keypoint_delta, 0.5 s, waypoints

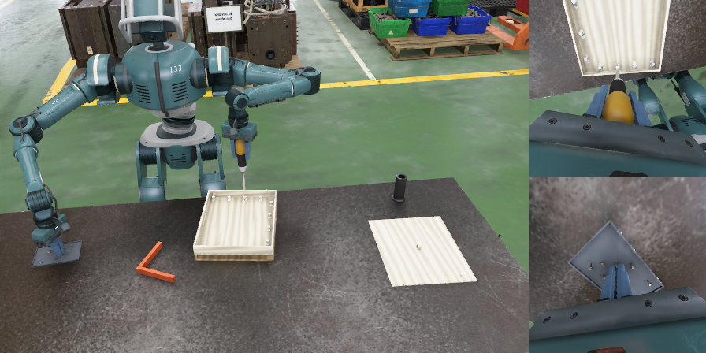R -720 1020 1146, 1 100 0, -29 0 -96, 2. L -116 825 1397, 0 100 0, -94 0 35, 36. Base. Camera 1035, -2 55 84, 100 4 0

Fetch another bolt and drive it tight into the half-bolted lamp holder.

R511475507517500492519500500 L480470485534500487466500513 B500500500
